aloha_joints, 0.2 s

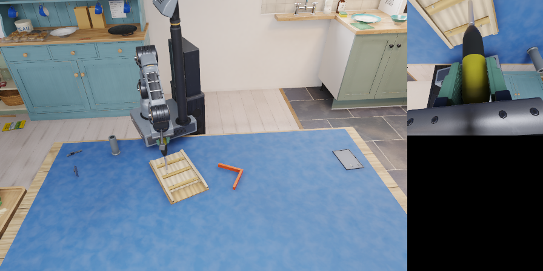R joints -78 28 88 1 82 -2, 152 430 243, -6 -31 -95, 98 -18 -1, 32. Torso joints 475. Base. Camera 454 1475 1085, -35 -71 -61, -89 46 -3
[-1.360, 0.488, 1.541, 0.009, 1.428, -0.034, 0.34, 0.475, 0.000, 0.000, 0.000]

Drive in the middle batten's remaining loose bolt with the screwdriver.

[-1.376, 0.498, 1.562, -0.012, 1.401, -0.025, 0.00, 0.475, 0.000, 0.000, 0.000]
